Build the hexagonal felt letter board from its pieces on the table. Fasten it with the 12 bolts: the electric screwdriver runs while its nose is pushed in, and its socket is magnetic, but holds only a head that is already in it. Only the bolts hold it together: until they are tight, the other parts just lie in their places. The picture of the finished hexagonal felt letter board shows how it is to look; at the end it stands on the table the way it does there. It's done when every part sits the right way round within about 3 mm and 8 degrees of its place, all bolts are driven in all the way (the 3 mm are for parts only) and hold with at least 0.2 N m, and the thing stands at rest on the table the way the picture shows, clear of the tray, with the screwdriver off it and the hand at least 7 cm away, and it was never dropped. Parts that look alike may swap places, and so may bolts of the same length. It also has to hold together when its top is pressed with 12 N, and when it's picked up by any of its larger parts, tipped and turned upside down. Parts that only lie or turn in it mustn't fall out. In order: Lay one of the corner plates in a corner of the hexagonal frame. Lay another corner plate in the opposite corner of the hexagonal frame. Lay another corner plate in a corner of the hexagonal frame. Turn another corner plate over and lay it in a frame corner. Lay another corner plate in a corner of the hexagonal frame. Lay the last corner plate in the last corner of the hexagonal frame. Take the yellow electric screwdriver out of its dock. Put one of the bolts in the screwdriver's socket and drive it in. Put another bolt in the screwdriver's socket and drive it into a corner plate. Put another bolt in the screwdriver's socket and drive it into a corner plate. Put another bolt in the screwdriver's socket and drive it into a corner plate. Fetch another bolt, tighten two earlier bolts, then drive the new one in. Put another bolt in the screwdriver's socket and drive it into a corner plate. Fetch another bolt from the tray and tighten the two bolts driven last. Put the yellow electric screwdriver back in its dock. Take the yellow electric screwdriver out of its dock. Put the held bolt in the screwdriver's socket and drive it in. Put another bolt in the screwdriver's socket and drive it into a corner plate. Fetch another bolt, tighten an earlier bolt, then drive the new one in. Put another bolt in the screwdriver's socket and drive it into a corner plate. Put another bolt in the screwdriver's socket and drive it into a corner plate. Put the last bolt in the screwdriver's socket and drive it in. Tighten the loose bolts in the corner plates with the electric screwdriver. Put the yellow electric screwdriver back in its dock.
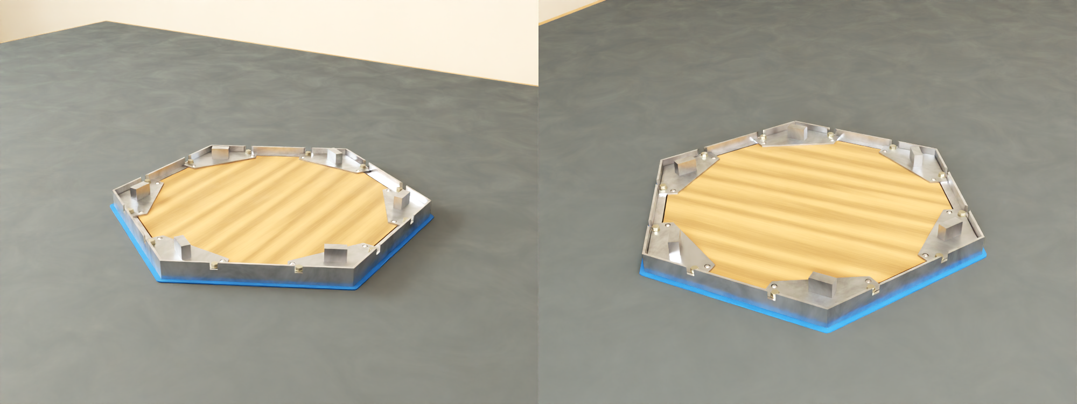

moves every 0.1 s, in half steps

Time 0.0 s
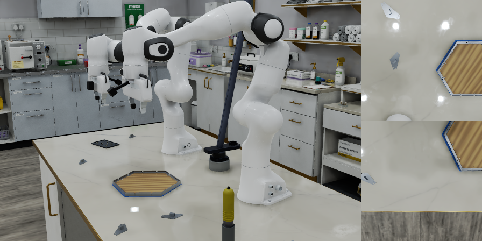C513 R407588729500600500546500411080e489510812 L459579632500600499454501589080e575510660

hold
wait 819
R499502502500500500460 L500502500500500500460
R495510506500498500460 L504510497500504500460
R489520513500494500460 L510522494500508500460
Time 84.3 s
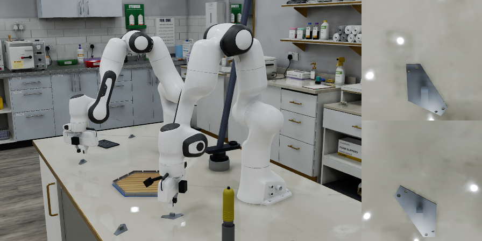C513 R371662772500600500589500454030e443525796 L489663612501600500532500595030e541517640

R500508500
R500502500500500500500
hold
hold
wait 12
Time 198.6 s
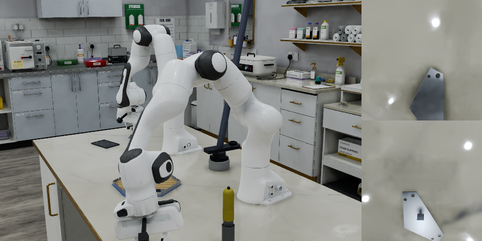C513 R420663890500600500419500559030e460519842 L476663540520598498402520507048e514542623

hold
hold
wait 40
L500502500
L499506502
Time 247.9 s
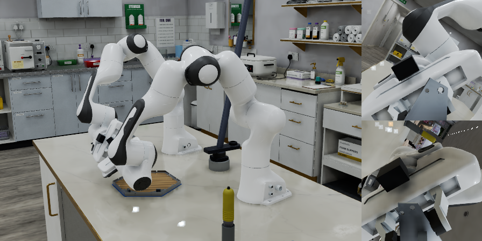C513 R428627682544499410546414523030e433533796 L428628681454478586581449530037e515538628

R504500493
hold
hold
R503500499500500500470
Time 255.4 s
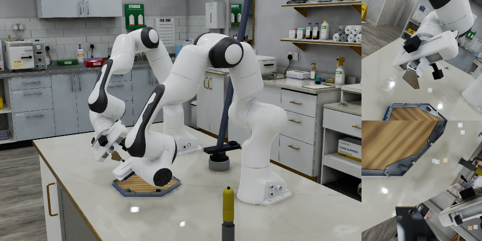C513 R428641689537558427568430478007e449524789 L448629652452505588576453544060e532524629

R503550513569500537500e549496446 L552490432470502492500
R502544510561500535500e556498441 L548492437475502492500
R503538508554498531500e563502442 L544494444477504493500
R502538510551498528500 L545494442475502492500
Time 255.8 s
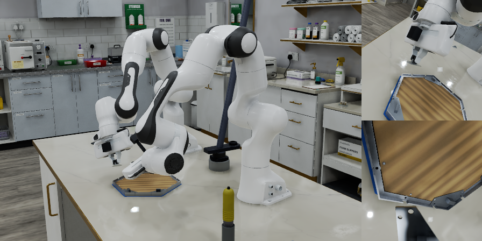C513 R428651692520591463581463454007e460524778 L459627638454524585574458552060e542518633

R504544509553498529500e555516440 L552492432471502490500
R505552512549500527500 L561490423469504491500
R503548508536500522500 L564488418467506490500
R499538506522498513500 L564488418466506487500
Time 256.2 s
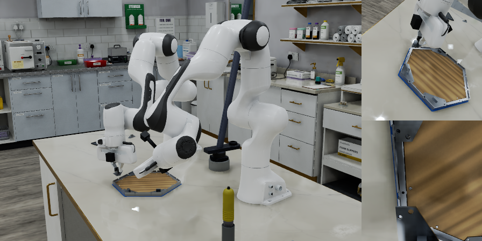C513 R428660694504600494584493447007e469528766 L470625624457542580573465558060e553513638

R501526503 L564490418466504487500
R502516501 L565490419465504489500
L565488419466506487500
R500502500 L565488416466506487500
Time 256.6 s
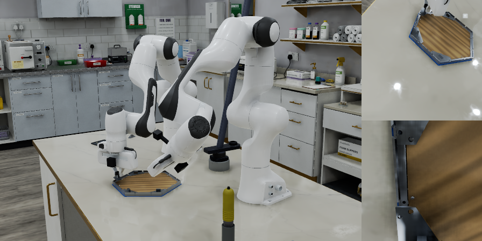C513 R428665694500600500585500448007e470531763 L486622604465567566572475564060e561511643

L564488413466506487500
L564488413467506486500
L565488414467508486500
L565488414467508486500
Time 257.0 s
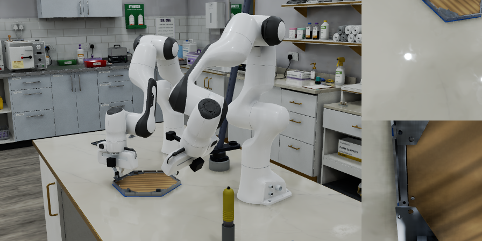C513 R428665694500600500585500447007e470531762 L501620586474583549573484566060e566510646

L565486416467506486500
L564486418467506486500
L565488416467508486500
L563488415468508484500
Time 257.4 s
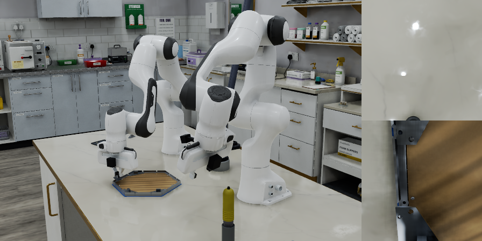C513 R428665694500600500585500447007e470531762 L515617568485595529576492565060e569510647

L564488413468506484500
L563488415470506485500
L556490425473506487500
L544490439477506488500
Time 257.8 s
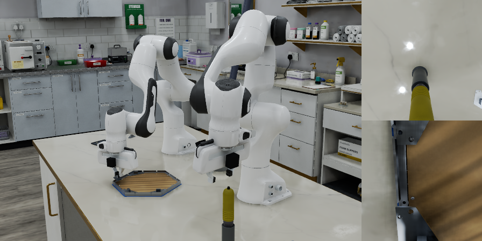C513 R428665694500600500585500447007e470531763 L527615552495599511578497563060e569510645

L531492455482504491500
L518496473489502495500
L506500487495502497500
L502500496
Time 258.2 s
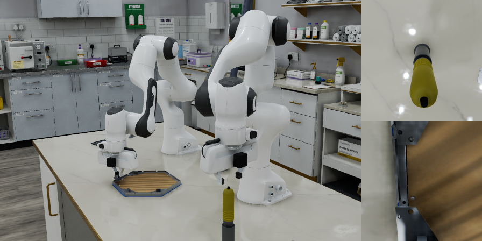C513 R428665694500600500585500447007e470531762 L533614544500600501580499560060e569510644

L500500500498500499500
hold
hold
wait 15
R500502500
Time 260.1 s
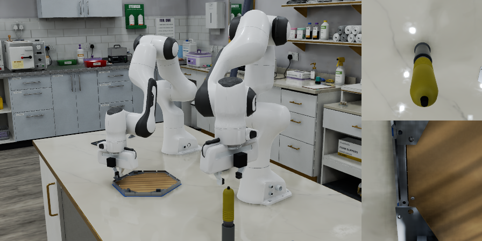C513 R428665694500600500585500447007e470531762 L533614544501600500580500560060e569510645

R500504500
R501510498
R503514499499502502500
R502512501
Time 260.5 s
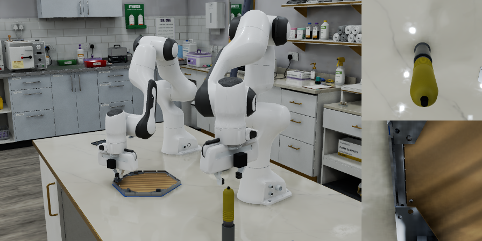C513 R429667694500600500585500447007e469532761 L533614544501600500580500560060e569510645

R500506500
R500506500
R500508500
R498508499
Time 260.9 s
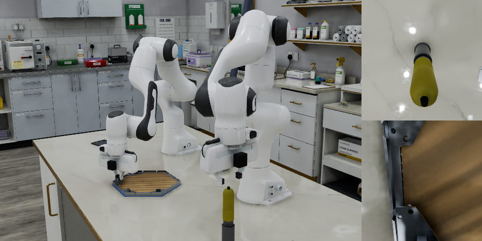C513 R429668694500600500585500447007e469533760 L533614544501600500580500560060e569510645

R497506501
R497506501
hold
R500504500
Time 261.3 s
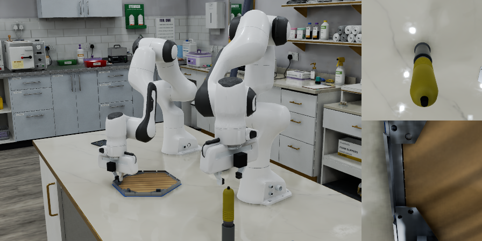C513 R428670694500600500585500447007e468534760 L533614544501600500580500560060e569510645

hold
R500504500
R500504500
R500504500
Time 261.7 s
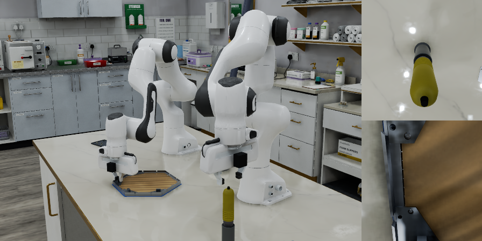C513 R428670694500600500585500447007e468534759 L533614544501600500580500560060e569510645

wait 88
R500504500500500500514
R500504500500500500507
hold
hold
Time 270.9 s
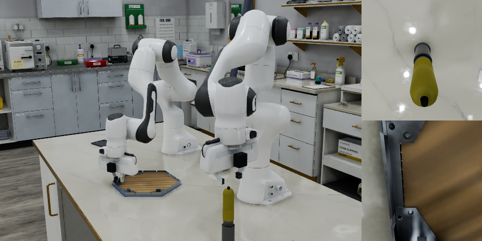C513 R428671694499600500585500447020e468534759 L533614544501600500580500560060e569510645

hold
hold
L502500501500498500470
L506504501500488500500
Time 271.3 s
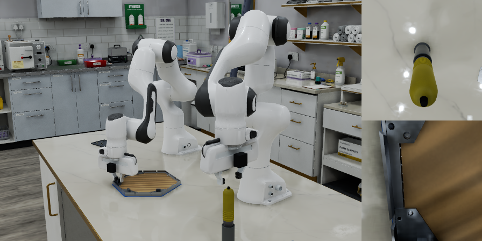C513 R428671694499600500585500447014e468534759 L533614544501600500579500562051e569510645

R500498500 L514512503500476500500
R500494500 L528522507500456500500
R500490500 L538530510500438500500
R500482500 L547538513500424500500
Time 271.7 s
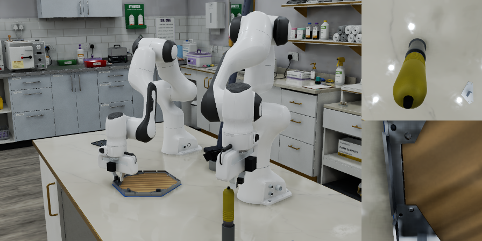C513 R428669694499600500585500447014e468534760 L540619546501600500550500587030e570510645

R500476500 L554542514500414500500
R500468500 L556542513500410500500
R499464506500500500516 L555542512500410500500
R498464521 L555544512500410500500
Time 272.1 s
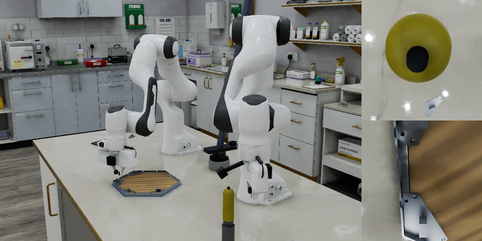C513 R428662695499600499585500447024e470530764 L552628548500600500483500598030e571510644

R498472539 L554544514500410500500
R497482559 L555544514500412500500
R496490574 L555546514501412498500
R496496588501502498500 L554546514501410498500
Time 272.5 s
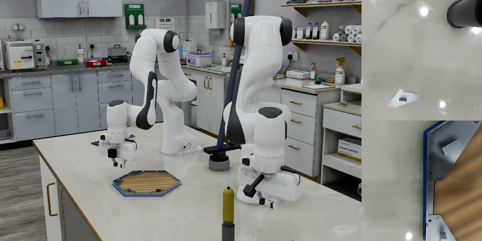C513 R428659709499600499585500447030e471523772 L564638551500600500424500565030e571511640

R494500591 L554544514500410500500
R494500589 L555544514500412500500
R489500584502502501500 L554544514500412500500
R482500576 L554544514498410499500
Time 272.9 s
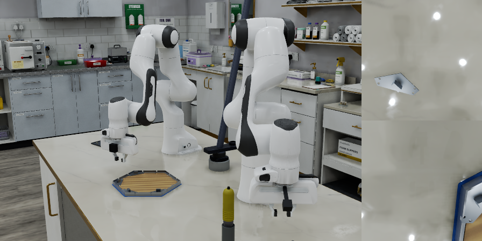C513 R426659728499600499584500446030e470519781 L576648554500600500400500501030e571512633

R473502567 L554544514499412497500
R462500557 L547546513500422500500
R454498555501502498500 L540546509500434500500
R447498556 L530544508500454500500e503518454
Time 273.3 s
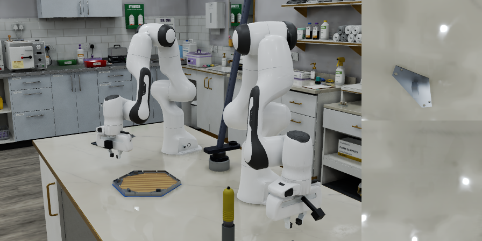C513 R417658741500600499584500445030e468517786 L585658557500600500415500447030e571516624

R444498559 L518538505500472500500
R443498565502502501500 L508528502498488499500
R443498574 L502518501
R443500583 L500508500
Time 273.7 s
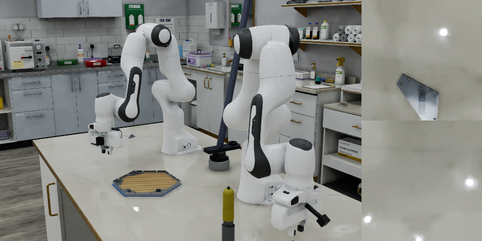C513 R404658756500600500584500445030e464517790 L587663557500600500420500440030e571519617

R443500592500502500500
R444500602 L498500499500500500500
R449500611
R456500619e483500525
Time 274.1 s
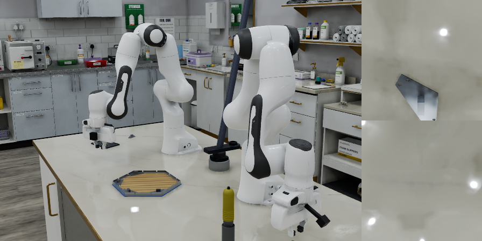C513 R394658775500600499583500445030e459517796 L587664557500600500420500440030e571519616

R460500628
R470500635502502501500
R479500639502504501500
R488500640
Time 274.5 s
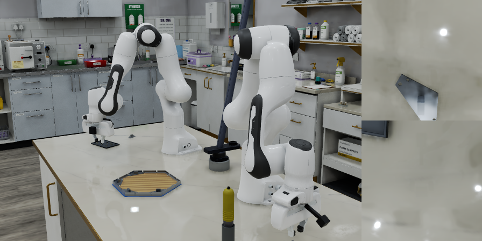C513 R387658808500600500583500444030e456517804 L587664557500600500420500440030e571519617

R498500642
R510498641
R518496639
R526496632
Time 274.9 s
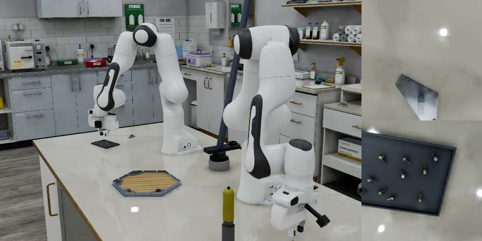C513 R389657839500600499583500444030e454517813 L587664557500600500420500440030e571519617

R534498624501504498500
R541500615
R547502607
R551500595502502501500
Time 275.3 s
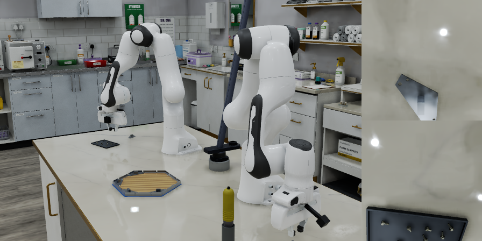C513 R397657861501600499582499443030e455517821 L587663557500600500420500440030e571519617

R553500587
R551500577
R550502570
R551500564
